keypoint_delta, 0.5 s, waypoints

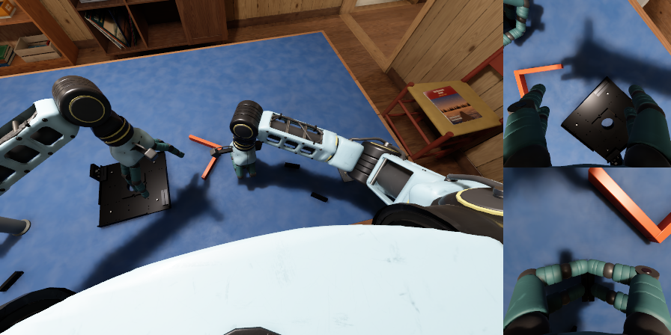R -35 569 281, -11 99 -5, -31 1 95, 0, tips 19 -5 108, 19 6 108, -19 13 109, -19 -11 109. L -242 458 217, 18 98 -11, -52 0 -85, 112, tips 19 66 131, 19 -66 131, -19 -66 131, -19 66 131. Base. Camera 1358, 0 90 44, 100 0 0

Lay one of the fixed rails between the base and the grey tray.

R482524527500500501500500511t500506496i500491493m500488491r500512491 L500501500t500500500r500500500 B500499500
